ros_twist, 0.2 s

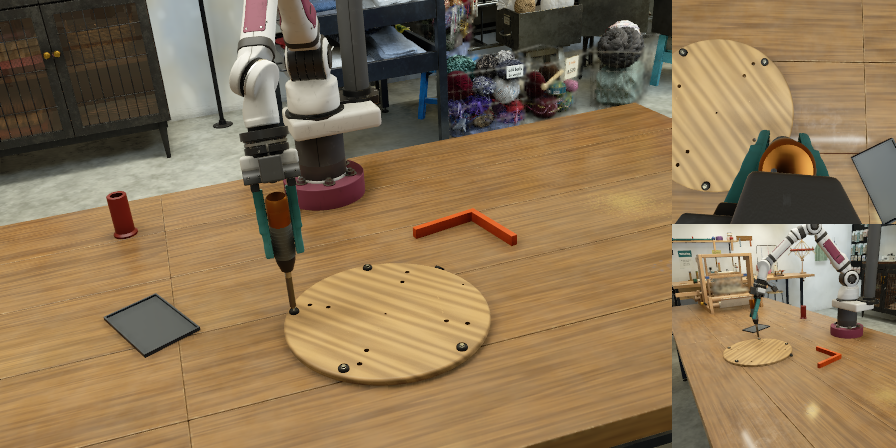R 461 -162 139, 32 -2 -95, -8 -100 -1, 32. Camera 1395 -280 634, -88 19 -45, 25 96 -10

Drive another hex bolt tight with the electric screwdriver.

twist: {linear: {x: -0.026, y: -0.002, z: 0.004}, angular: {x: 0.00, y: -0.20, z: 0.00}}
gripper: {position: 0.000}
